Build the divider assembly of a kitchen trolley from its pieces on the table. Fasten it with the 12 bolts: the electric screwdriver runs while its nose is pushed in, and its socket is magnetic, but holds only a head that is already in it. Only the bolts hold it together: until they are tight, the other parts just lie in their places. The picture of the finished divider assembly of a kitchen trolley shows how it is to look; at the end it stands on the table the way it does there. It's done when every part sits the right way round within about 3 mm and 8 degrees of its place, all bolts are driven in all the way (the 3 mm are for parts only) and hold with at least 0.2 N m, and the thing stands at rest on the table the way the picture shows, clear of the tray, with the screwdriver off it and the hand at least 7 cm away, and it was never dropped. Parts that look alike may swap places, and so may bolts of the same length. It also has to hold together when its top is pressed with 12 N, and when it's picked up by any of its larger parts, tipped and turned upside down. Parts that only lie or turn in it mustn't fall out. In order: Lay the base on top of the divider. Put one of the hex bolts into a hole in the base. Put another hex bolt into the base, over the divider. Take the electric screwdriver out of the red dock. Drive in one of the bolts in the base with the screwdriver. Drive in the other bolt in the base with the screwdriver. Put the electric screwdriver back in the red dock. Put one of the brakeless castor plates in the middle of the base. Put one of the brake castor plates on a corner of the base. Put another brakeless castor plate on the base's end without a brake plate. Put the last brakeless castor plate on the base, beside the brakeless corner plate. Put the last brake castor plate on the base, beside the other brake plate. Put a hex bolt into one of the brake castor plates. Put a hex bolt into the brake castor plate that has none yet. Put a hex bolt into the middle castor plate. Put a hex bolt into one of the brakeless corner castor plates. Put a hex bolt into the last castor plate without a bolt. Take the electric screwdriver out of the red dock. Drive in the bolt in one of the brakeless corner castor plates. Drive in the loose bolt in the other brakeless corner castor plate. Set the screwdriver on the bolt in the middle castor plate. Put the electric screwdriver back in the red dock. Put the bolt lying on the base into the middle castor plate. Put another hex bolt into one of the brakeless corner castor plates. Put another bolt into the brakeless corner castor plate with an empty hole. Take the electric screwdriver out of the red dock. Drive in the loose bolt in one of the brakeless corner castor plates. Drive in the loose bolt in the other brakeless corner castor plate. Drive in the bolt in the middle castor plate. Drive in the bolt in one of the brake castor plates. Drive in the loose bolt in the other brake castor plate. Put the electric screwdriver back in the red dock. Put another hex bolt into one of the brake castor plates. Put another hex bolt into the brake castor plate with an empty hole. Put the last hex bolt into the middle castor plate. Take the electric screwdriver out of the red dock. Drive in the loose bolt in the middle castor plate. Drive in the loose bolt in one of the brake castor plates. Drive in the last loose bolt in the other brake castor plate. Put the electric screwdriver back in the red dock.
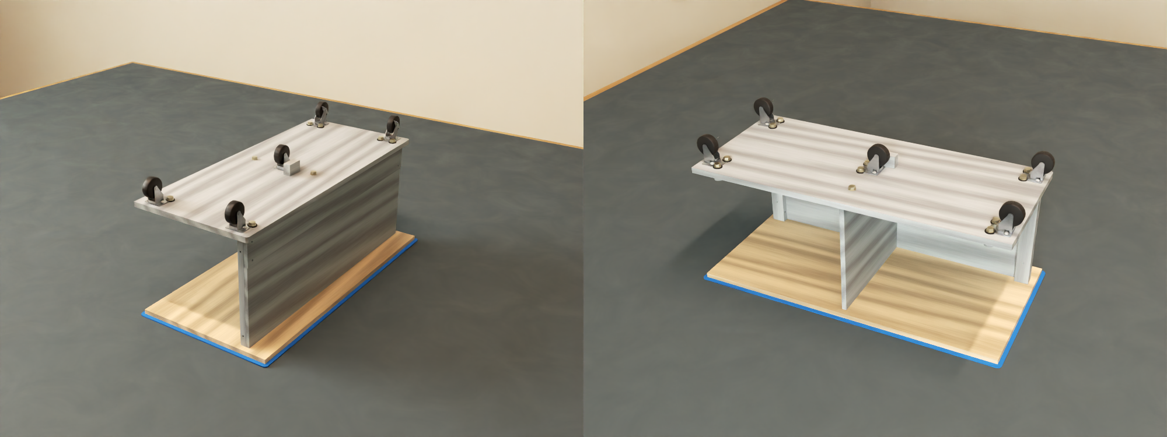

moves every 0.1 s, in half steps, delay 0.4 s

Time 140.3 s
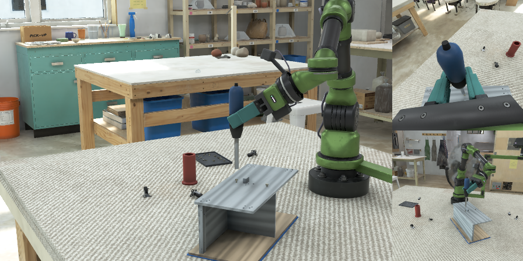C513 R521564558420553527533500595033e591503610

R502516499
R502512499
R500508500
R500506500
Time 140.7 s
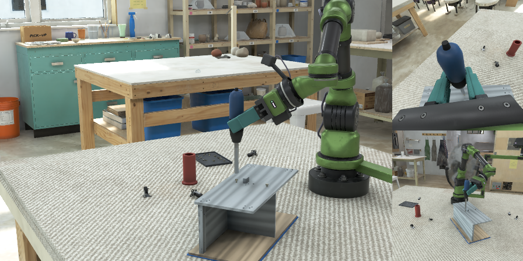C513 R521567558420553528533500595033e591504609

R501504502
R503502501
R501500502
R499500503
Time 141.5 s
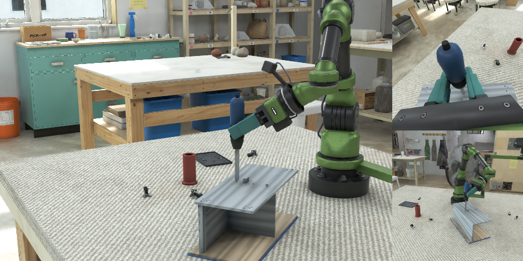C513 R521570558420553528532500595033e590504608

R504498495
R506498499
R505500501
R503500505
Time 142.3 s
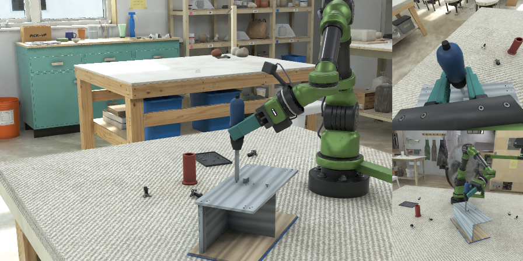C513 R522570558419552528532500595033e590504607

R500502496
R502502496
R503502498
R505502501
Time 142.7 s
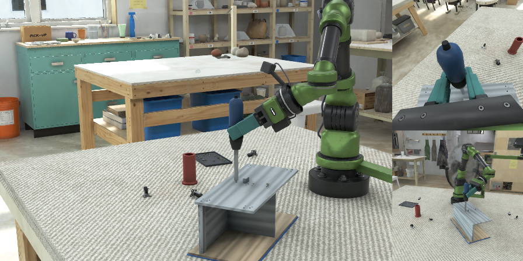C513 R521570558420553528533500595033e590504608

R503504505
R500502504
R498502504
R497504502
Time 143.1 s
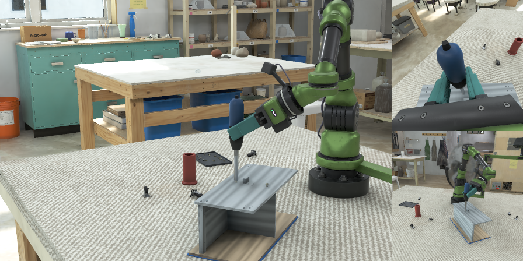C513 R521571558419552528533500595033e590504607

R497504499
R500504500
R500504500
R500506500
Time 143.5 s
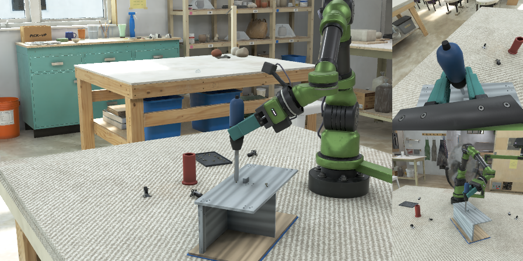C513 R521571558419553527532501595033e590504608

R498508501
hold
R498508501
hold
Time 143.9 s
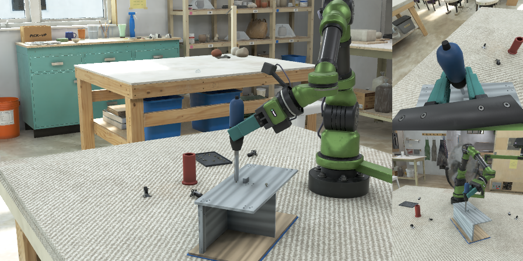C513 R521571558420553528533500595033e590504607

hold
R500508500
hold
hold
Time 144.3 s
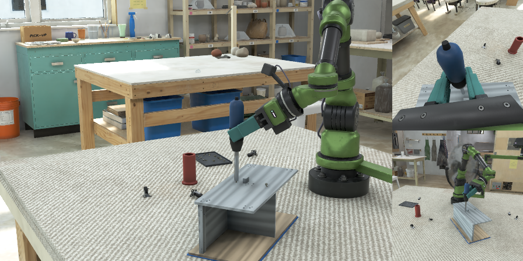C513 R521571558420553528533500595033e590504607

hold
hold
R498508501
hold
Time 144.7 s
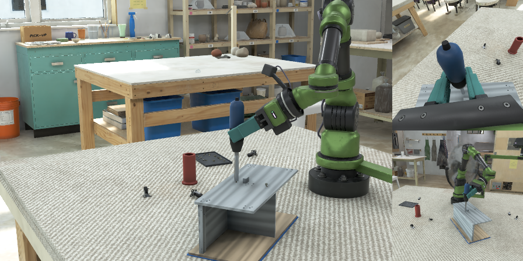C513 R521572558419552528533500595033e590505607

hold
hold
hold
hold
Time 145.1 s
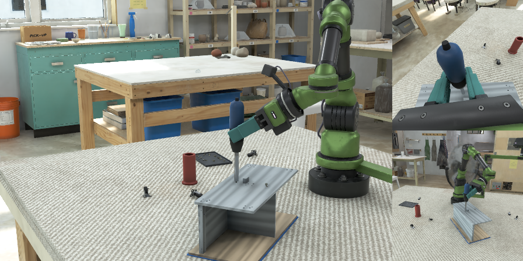C513 R521572558419552528533500595033e590505607

hold
hold
hold
hold
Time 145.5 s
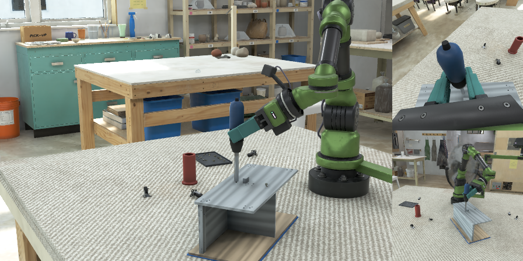C513 R521572558419552528533500595033e590505607

R500508500
hold
hold
hold
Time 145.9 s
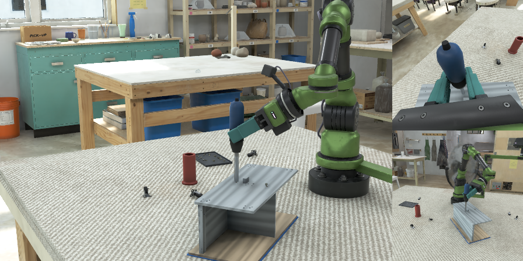C513 R521572558420552528533500595033e590505607

R498508501
hold
hold
hold
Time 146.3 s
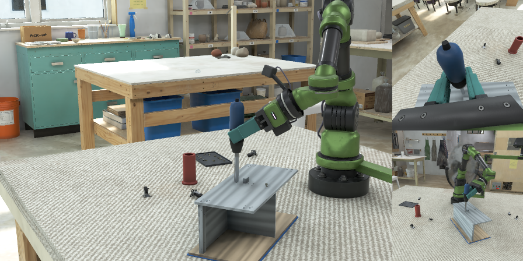C513 R521572558419552528533500595033e590505607

hold
hold
R500508500
hold
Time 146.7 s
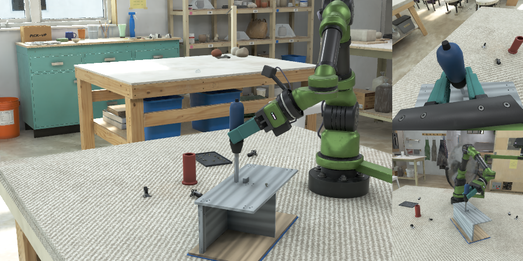C513 R521572558419552528533500595033e590505607

hold
hold
hold
R498508501
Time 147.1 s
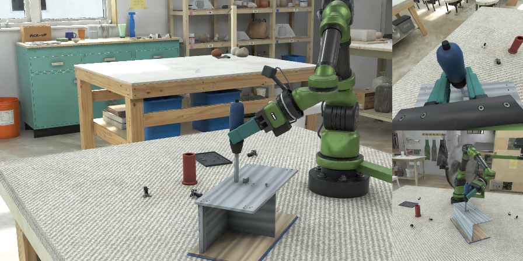C513 R521573558419552528533500595033e589505606

hold
hold
hold
hold
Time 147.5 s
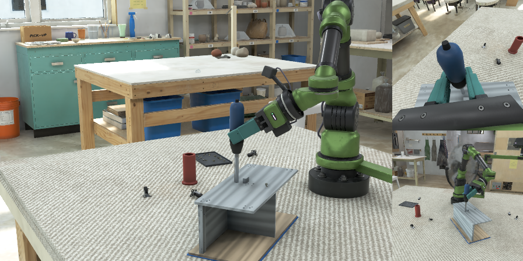C513 R521573558419552528532500595033e589505606

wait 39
R501500502
R501494502
R500490500
R500482500
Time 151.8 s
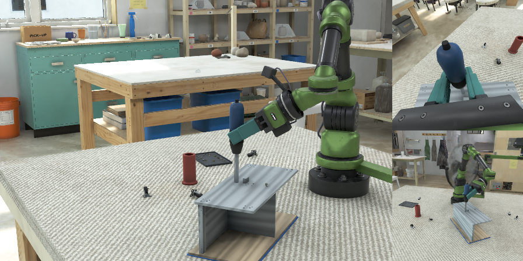C513 R521573558419552528533500595033e589505606

R500470500
R500466500497498499500
R503462501493492495500
R508452502486484492500
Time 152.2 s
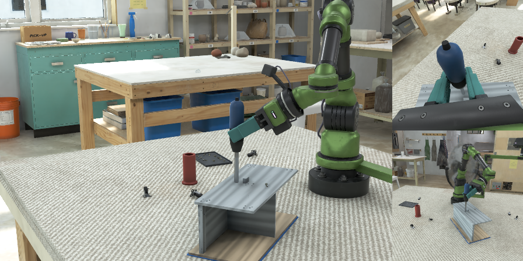C513 R521571558419552528532500595033e590504607

R523442508483478494500
R541438511487480501500
R560450505500490516500
R566472490510502526500
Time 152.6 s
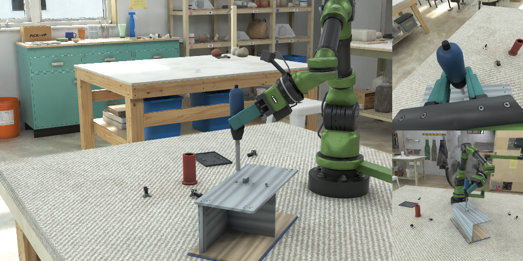C513 R522563558420556522528503596033e592503612

R547504466514512520500
R526532453511518507500
R514550460508518498500
R507552475506514490500
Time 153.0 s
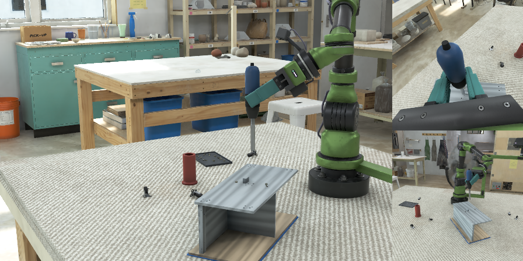C513 R532552560415552510517509598033e599499626

R504544486502510487500
R500534493500506491500
R500528496500502496500
R501524497
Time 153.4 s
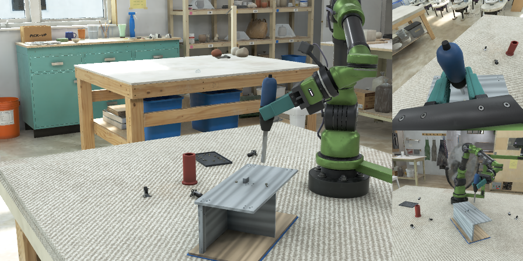C513 R538560551416548524529502596033e595503611

R499518498
R499510498
R500506500
R500504500
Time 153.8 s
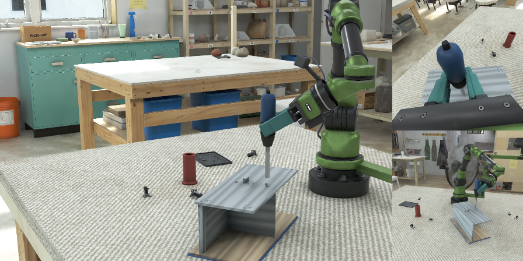C513 R538567550420553528532500595033e592505605

R500504500
hold
R504502500
R505502501
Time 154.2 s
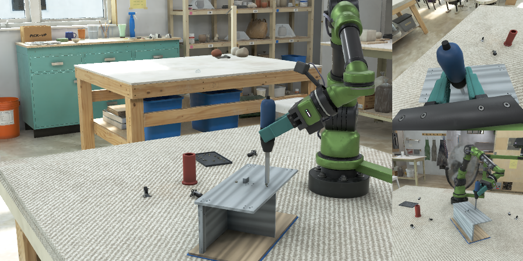C513 R538570550420553528532500595033e592506603

R505502504
R501502506
R498502504
R494502501
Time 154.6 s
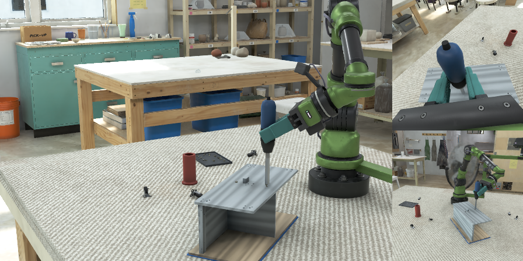C513 R538570550419552528532500595033e592506603

R495502499
R497502495
R501502495
R505502497
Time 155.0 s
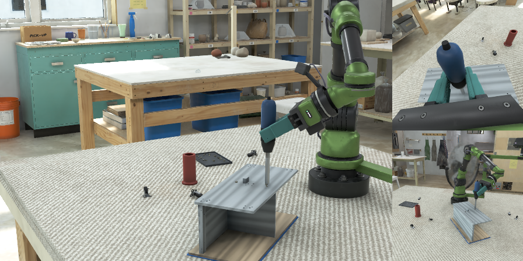C513 R538570550419552527532500595033e592505604

R505500501
R505500504
R500500504
R498500504
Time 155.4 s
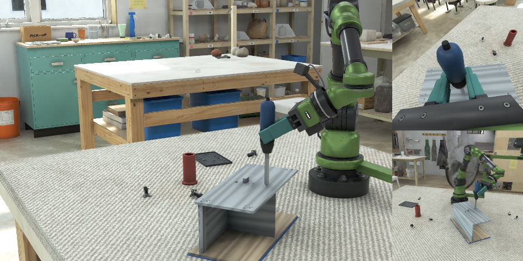C513 R538571550420553528533499595033e591506603

R496500500
R495502499
R498502497
R501502497
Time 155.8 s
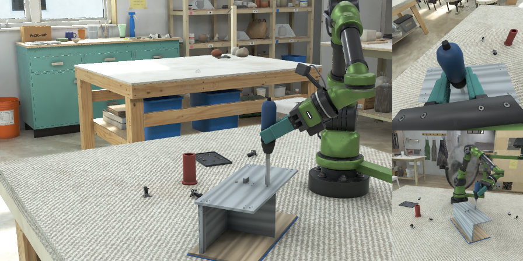C513 R538571550419553527532500595033e592505604

R503502498
R504502502
hold
R501504502
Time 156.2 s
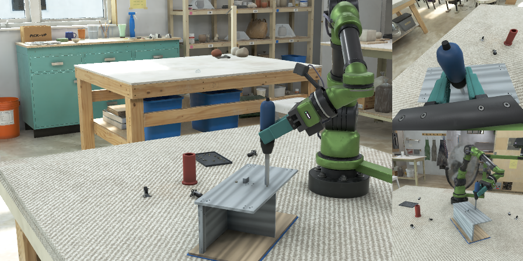C513 R538571550420553528532500595033e591506603

hold
R498504501
R500506500
R500506500
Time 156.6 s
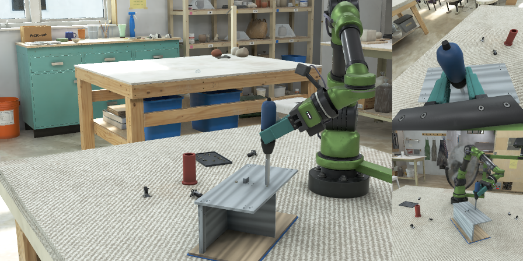C513 R538571550419552527532500595033e592506603

R500506500
R500508500
hold
hold
R498508501
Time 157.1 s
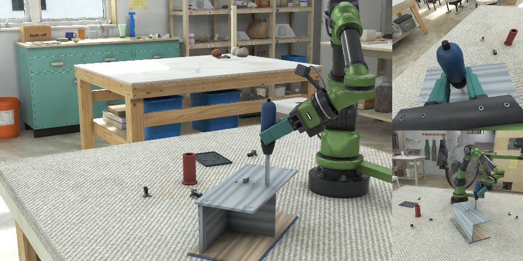C513 R538571550419552528532500595033e592506603

hold
hold
hold
hold
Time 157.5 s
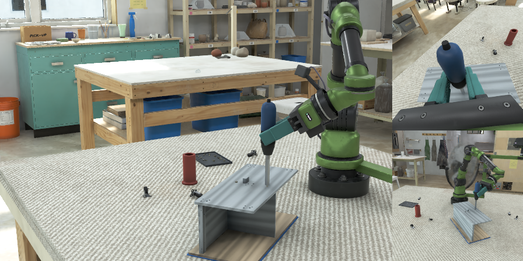C513 R538571550419552528532500595033e592506603

hold
R501508502
hold
hold
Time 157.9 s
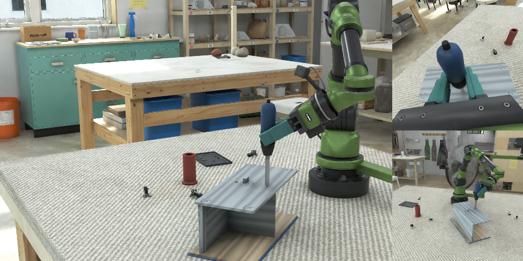C513 R538572550420553528532500595033e591506603

hold
hold
R498506501
hold
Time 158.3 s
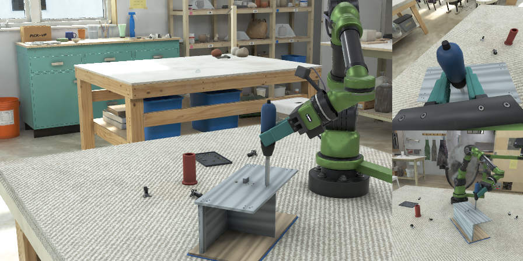C513 R538572550419552527532500595033e591506603

hold
hold
hold
hold
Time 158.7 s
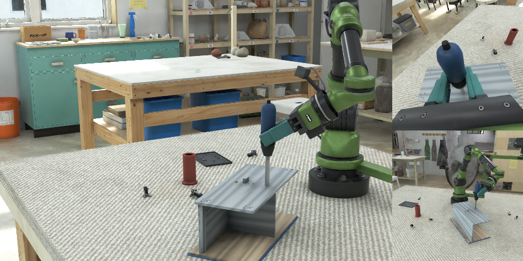C513 R538572550419552527532500595033e591506603

hold
R500508500
hold
hold
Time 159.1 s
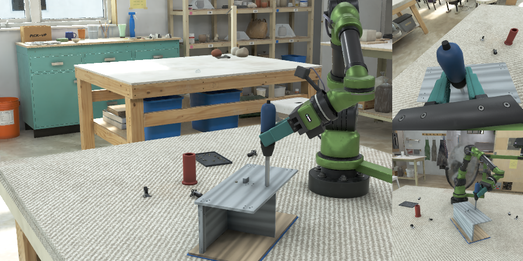C513 R538572550419553527532500595033e591506603

R499506503
hold
hold
hold
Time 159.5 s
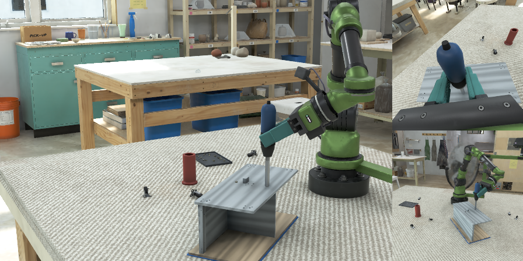C513 R538572550419552528532500595033e591506602

R498508501
hold
hold
hold
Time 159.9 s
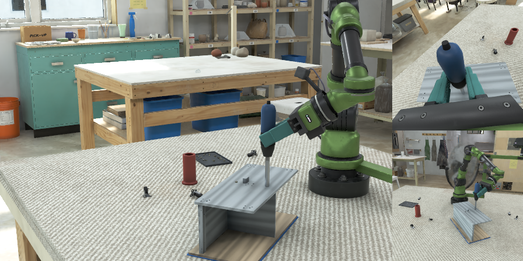C513 R538572550419552527532500595033e591506603

hold
hold
R501508502
hold
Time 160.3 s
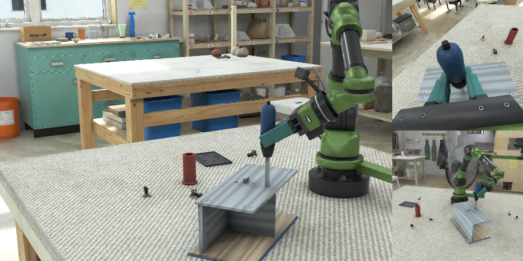C513 R538573550420553527532500595033e591506602

hold
R498508501
hold
hold
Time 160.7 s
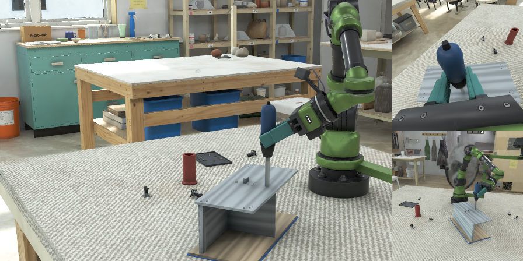C513 R538573550419552527532500595033e591506602

hold
hold
hold
hold
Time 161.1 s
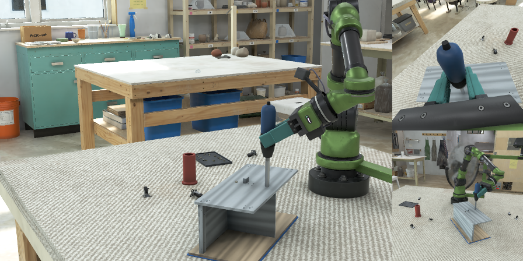C513 R538573550419552528532500595033e591506602

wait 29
R498502501
R499496503
R501490502
R500484500
R500472500
R498464501
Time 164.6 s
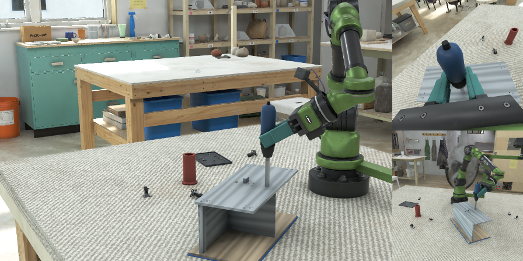C513 R538573550419552528532500595033e591506602

R493462508496502500500
R486460520491504500500
R467460542488508500500
R447464560488512500500
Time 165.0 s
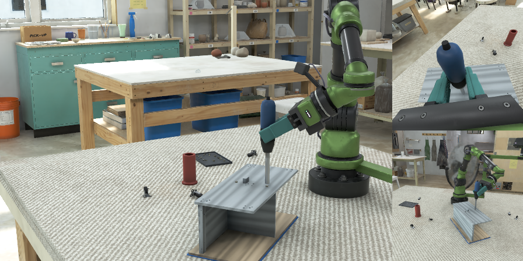C513 R538569550420553528532500595033e592505604

R435480572493514500500
R430496579497518502500
R430508584499520503500
R433514584501520502500
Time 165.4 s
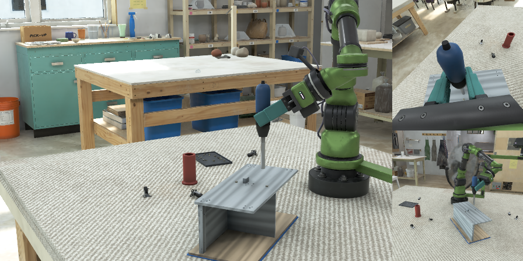C513 R534561555421555527536505593033e593503611

R439516588503520501500
R443516590504522500500
R448512594504522500500
R455508599503522501500
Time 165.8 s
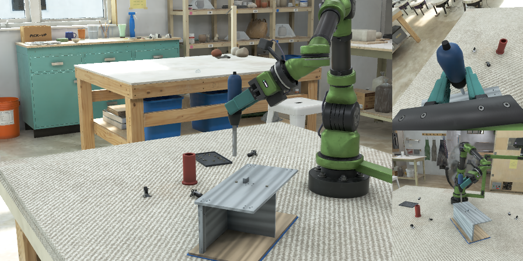C513 R519559572425556535547509588033e593501618

R465504603503524501500
R470502605503524498500
R473502605503524498500
R475502606504526500500
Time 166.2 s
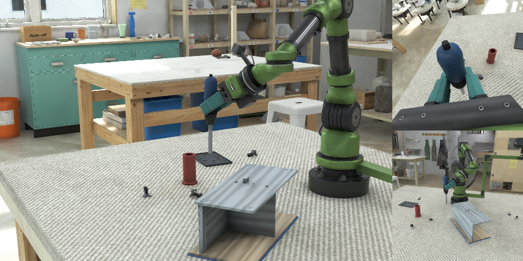C513 R506563593432555549561506579033e591501620

R478506607504526500500
R481508608503526498500
R486516600503526498500
R490524587502524499500
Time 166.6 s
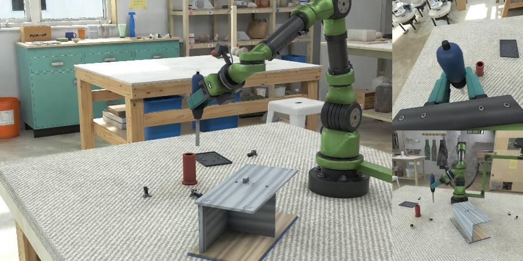C513 R499564616442554561575504566033e589501623

R493532568502522499500
R493536548502518499500
R494530529502514499500
R496524514502508499500
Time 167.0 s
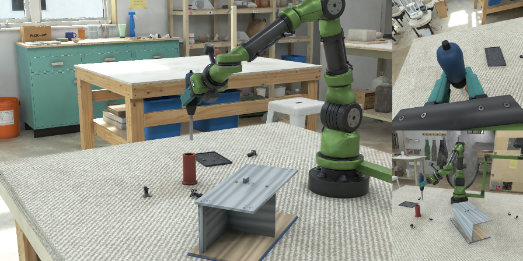C513 R495567640457553573587502550033e585501623

R499512505500504500500
hold
hold
hold
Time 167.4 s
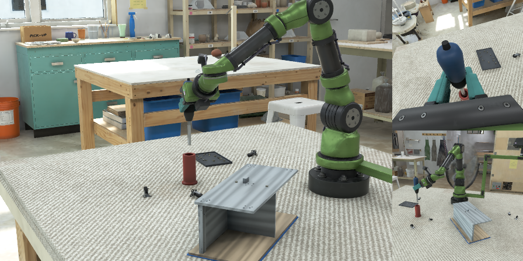C513 R493574651468553579593500537033e577504621

hold
R500500500
hold
R500508500
R500520500
